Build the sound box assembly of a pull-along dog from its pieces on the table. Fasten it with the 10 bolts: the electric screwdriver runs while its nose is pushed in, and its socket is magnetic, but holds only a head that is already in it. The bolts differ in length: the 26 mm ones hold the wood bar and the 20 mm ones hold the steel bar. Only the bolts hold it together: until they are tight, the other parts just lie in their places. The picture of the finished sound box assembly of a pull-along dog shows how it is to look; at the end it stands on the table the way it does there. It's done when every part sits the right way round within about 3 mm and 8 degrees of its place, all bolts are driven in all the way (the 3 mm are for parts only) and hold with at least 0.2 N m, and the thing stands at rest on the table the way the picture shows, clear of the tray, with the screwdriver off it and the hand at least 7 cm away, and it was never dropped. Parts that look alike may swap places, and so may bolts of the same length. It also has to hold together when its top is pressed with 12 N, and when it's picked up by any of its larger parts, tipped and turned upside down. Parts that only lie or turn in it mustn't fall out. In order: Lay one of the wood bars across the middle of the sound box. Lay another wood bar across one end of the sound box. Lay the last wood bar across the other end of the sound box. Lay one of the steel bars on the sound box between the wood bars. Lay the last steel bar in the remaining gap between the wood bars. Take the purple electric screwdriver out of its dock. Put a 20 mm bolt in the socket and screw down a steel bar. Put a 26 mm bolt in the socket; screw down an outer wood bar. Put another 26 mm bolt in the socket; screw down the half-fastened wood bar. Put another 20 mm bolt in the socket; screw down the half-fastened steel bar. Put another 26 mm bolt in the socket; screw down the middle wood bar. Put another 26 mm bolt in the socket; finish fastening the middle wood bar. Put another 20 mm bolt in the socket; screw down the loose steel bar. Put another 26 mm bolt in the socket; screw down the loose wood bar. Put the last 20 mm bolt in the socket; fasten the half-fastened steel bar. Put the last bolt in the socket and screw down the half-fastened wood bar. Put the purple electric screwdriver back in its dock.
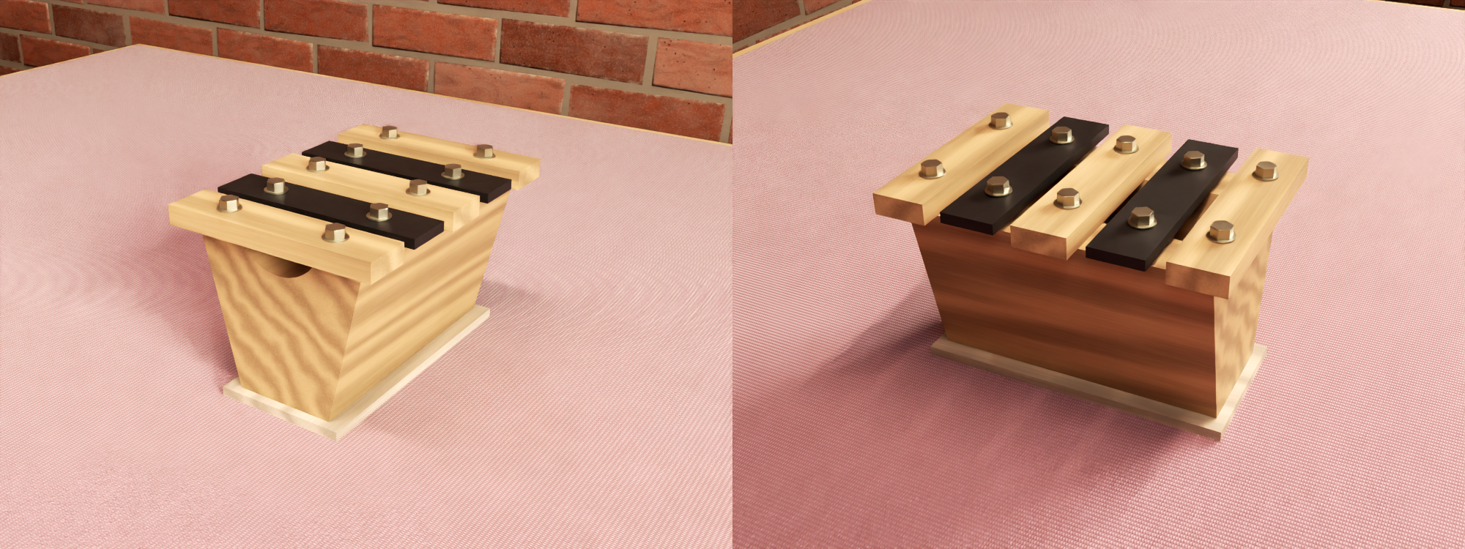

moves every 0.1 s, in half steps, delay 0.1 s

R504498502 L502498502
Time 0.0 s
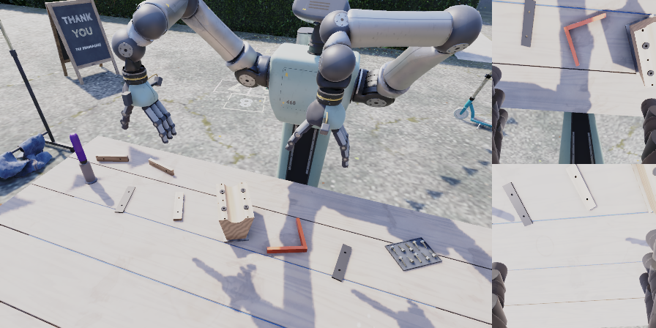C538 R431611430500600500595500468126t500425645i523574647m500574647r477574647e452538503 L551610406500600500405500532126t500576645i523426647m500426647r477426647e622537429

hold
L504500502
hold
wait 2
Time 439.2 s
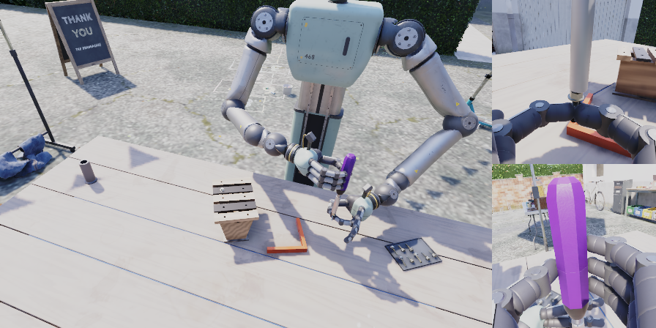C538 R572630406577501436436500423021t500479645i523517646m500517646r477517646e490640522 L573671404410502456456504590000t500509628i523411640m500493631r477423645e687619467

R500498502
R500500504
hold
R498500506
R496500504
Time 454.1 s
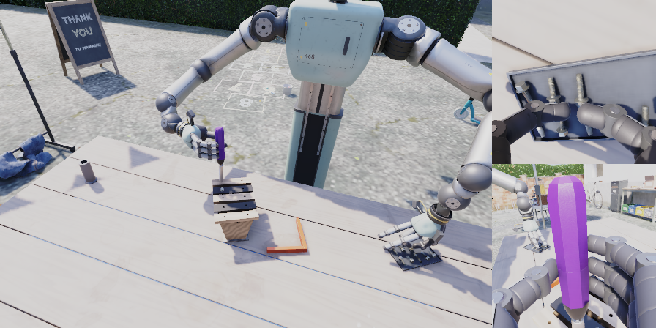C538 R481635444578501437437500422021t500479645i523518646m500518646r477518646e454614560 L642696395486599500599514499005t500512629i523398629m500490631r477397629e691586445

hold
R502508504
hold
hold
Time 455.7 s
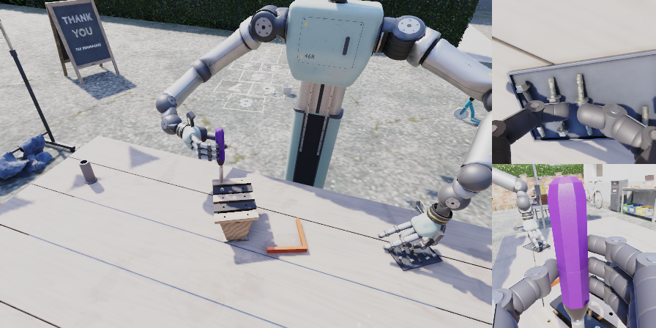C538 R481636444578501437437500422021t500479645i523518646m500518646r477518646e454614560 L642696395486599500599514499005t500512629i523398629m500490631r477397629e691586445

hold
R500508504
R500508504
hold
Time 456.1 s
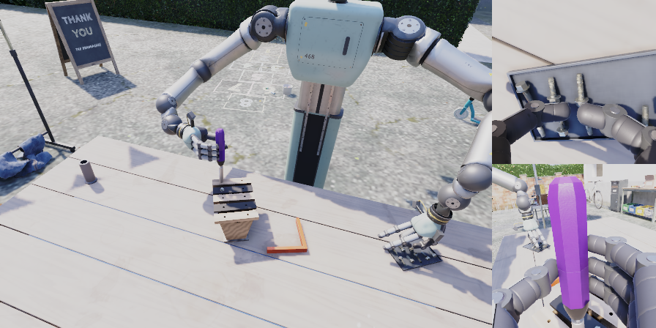C538 R481636444578501437437500422021t500479644i523518646m500518646r477518646e454614559 L642696395486599500599514499005t500512629i523398629m500490631r477397629e691586445

R498508502t500528487i500480492m500479492r500479491
Rm500480492
Rt500529486r500481492
hold
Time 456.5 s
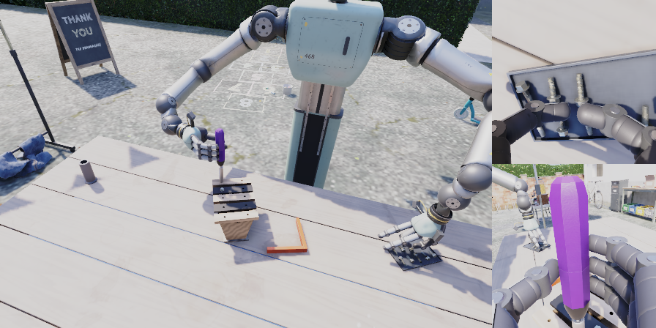C538 R481637444578501438438500422021t500480644i523519646m500518647r477518647e454614559 L642696395486599500599514499005t500512629i523398629m500490631r477397629e691586445

hold
Re527536483
hold
hold
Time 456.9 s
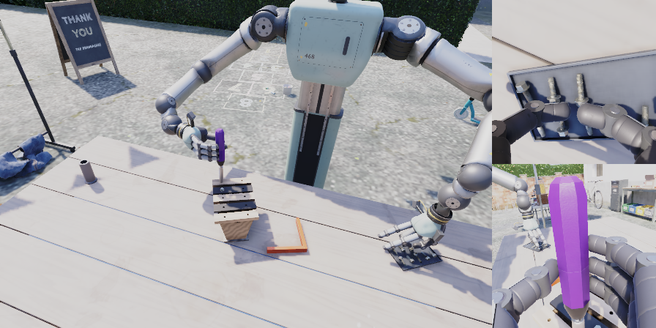C538 R481637445578501437437500422021t500479644i523518646m500518647r477518646e457617558 L642696395486599500599514499005t500512629i523398629m500490631r477397629e691586445

Ri500482493m500482493
hold
hold
hold
hold
hold
hold
hold
hold
hold
hold
hold
hold
hold
hold
hold
hold
hold
Rm500481492
hold
hold
hold
hold
hold
hold
hold
hold
hold
Ri500481492
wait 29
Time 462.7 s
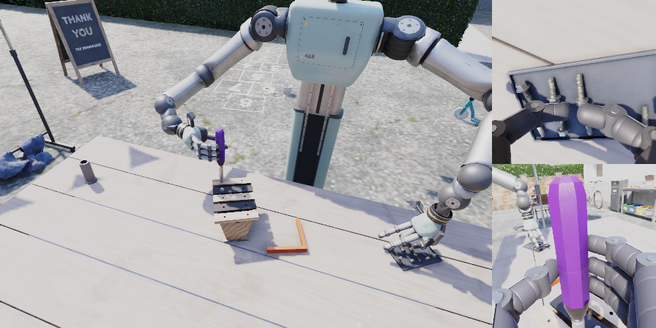C538 R481637445578501437437500422021t500479644i523518646m500518646r477518646e458618557 L642696395486599500599514499005t500512629i523398629m500490631r477397629e691586445

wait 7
R500504502 L500500508
R500498502 L501502516
R502490502 L501506518498498500500
R502480504 L501510514
R502470504 L502514510
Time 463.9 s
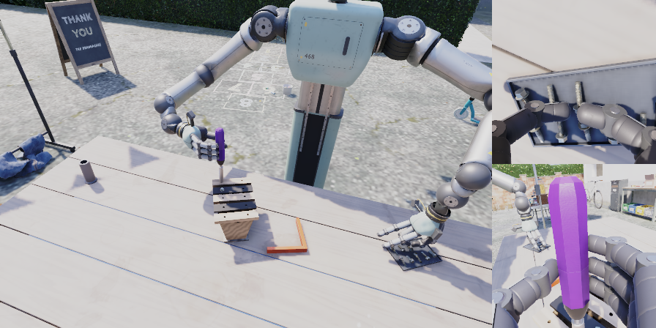C538 R481635444578501437437500422021t500479644i523518646m500518646r477518646e458618558 L642697398486599500599514499005t500512629i523398629m500490631r477397629e692586446

R500464504 L502512504
R502476504 L502512502
R502486502t500530486 L500510502
R502492502
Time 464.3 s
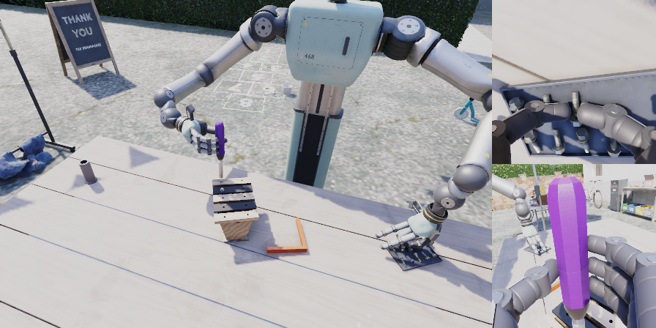C538 R481630445578501437437500422021t500479644i523518646m500518646r477518646e458618559 L642700398486599499599514500005t500512629i523398629m500490631r477397629e692587446

L500502502
hold
Ri500482493m500482493
Lt500497500m500503500
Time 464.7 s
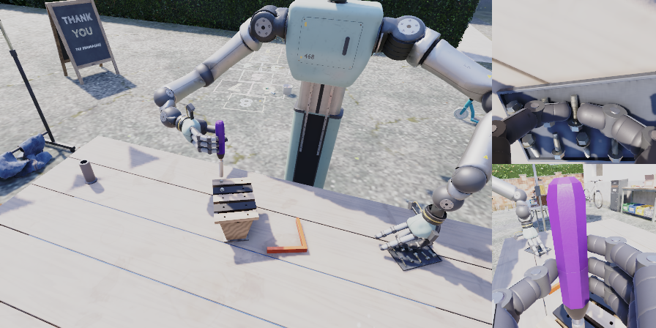C538 R482629445578501437437500422021t500479645i523518646m500518646r477518646e458618559 L642701399486599499599514499005t500512629i523398629m500490631r477397629e692587446

Lt500495500m500505500
Lm500505500
Lt500499499m500503498
Lt500498498i500502502m500505496r500501501
Lt500497498i500504503m500507496r500502502
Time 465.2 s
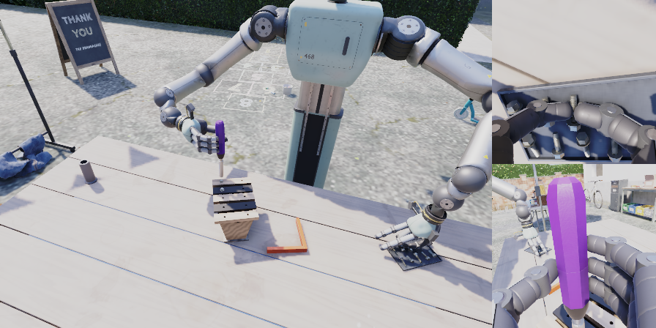C538 R482629445578501437437500422021t500479645i523518646m500518646r477518646e458618559 L642701399486599499599514499000t500510630i523398629m500491631r477397629e692587446

L502498502i500505504m500506497r500503502
L502496502t500496498i500504503r500503502
L502490500i500503502m500507496r500502502
L500482500t500495497i500503502m500508496r500504503
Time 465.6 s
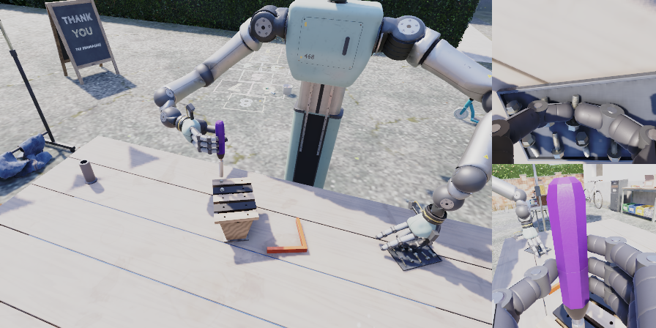C538 R482629445578501437437500422021t500479645i523518646m500518646r477518646e458618559 L642700399486599499599514499000t500510629i523402633m500492630r477401632e692587446

L500476500i500503502r500505504
L500472500t500494497i500502502m500509495r500503502
L500472500t500494496m500510494r500503502
L500476502t500493495i500502502m500511493
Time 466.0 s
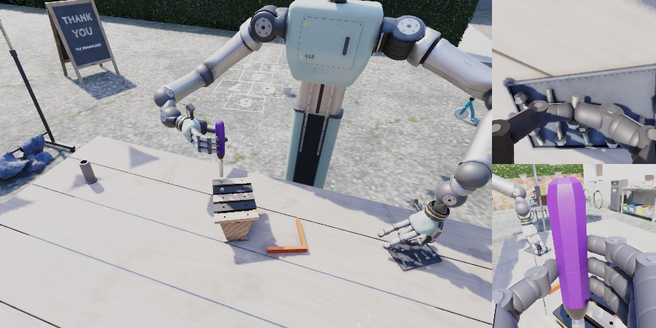C538 R482629445578501437437500422021t500479645i523518646m500518646r477518646e458618559 L642696398486599499599514499000t500510629i523405635m500493631r477405635e693585447

L500484502m500512493r500502502
L500492502t500492495i500502502m500512492r500502502
Li500502501m500513492
Lt500491494i500501501m500514491r500500499
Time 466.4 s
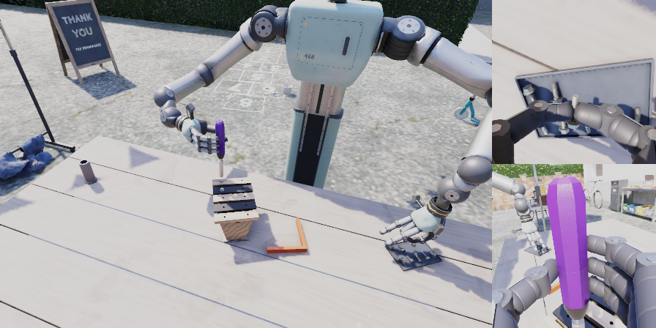C538 R482629445578501437437500422021t500479645i523518646m500518646r477518646e458618559 L642692398486599499599514500000t500509629i523407637m500492631r477407637e694584447

Li500500499r500499499
Lt500490493i500501500m500515490r500501500
Li500501500m500516489r500503502
Li500503502m500517489r500504503
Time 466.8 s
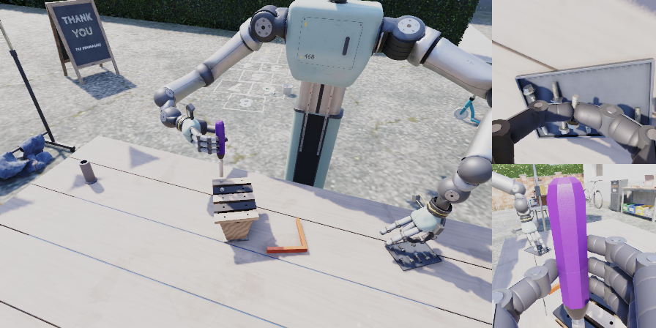C538 R482629445578501437437500422021t500479645i523518646m500518646r477518646e458618559 L642692398486599499599514499000t500509629i523409638m500493631r477407637e694584447

Lt500489492m500517488r500503502
Li500503502m500518488r500503502
Lt500488492m500519487
Lt500488491i500502501m500519486r500502501
Lt500487491i500502501m500520486r500502501
Li500502501m500520485r500502501
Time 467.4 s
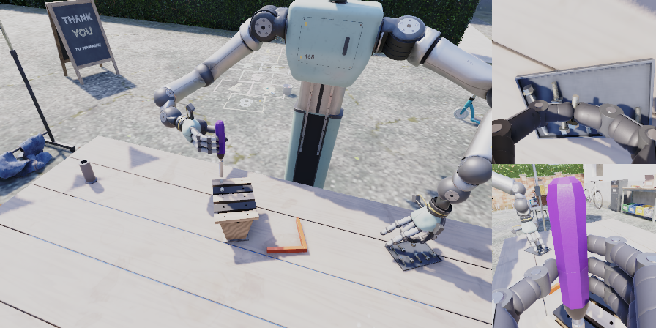C538 R482629445578501437437500422021t500479645i523518646m500518646r477518646e458618559 L642692398486599499599514499000t500509629i523413640m500493631r477413641e694584447

Lt500486490i500502501m500521484
Li500502501m500522484r500502501
Lt500486489i500502501m500522483
Lt500485489i500502501m500523482r500502501
Li500502501r500502501
Lt500484488i500502501m500524481r500502501
Li500502501m500525480r500502501
Lt500484487i500502502m500525479r500502501
Lt500483487i500502502m500526479r500502501
Li500503501m500526478r500502501
Lt500483486i500502501m500527477r500502501
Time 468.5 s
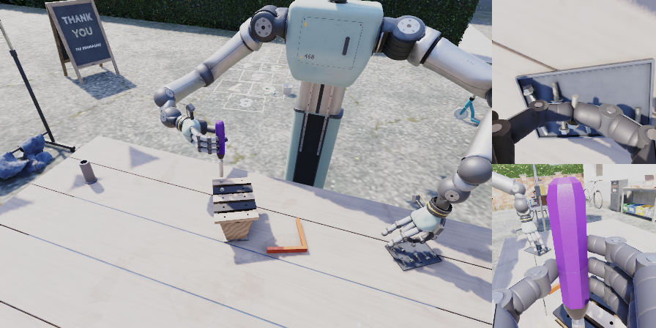C538 R482629445578501437437500422021t500479645i523518646m500518646r477518646e458618559 L642692398486599499599514499000t500509629i523418644m500493631r477418643e694584447

Lt500482486i500502500r500502501
Li500502501m500528476r500502501
Lr500502501
Lr500502501
hold
hold
hold
hold
hold
hold
hold
Rt500531485
hold
Rr500482493
hold
hold
hold
hold
hold
hold
hold
hold
hold
hold
hold
hold
hold
Ri500483493
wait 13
R504496500 L500498502
R516492495 L492494504496506506500
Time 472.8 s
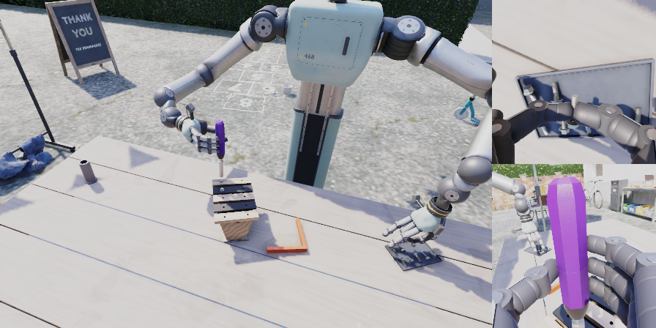C538 R482629445578501437437500422021t500479645i523518646m500518646r477518646e458618559 L642692398486599499599514499000t500509629i523422645m500492631r477422645e694584447

R533488487 L480490503491512512500
R555484480500498500500 L466486506487518519500
R573480471 L454480508483522527500
R586478468500496500500 L446474508479526531500
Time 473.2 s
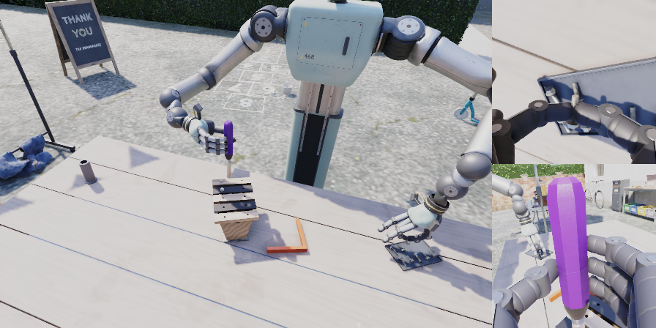C538 R490627441579501438438501421021t500479645i523518646m500518646r477518646e460621557 L636690399475597494596524488000t500509629i523422645m500492631r477422645e697583450

R592476468 L444470508475530533500
R594472466498498500500 L440470507473530533500
R594474464498496500500 L438470507471528533500
R592482462 L438472507467528533500
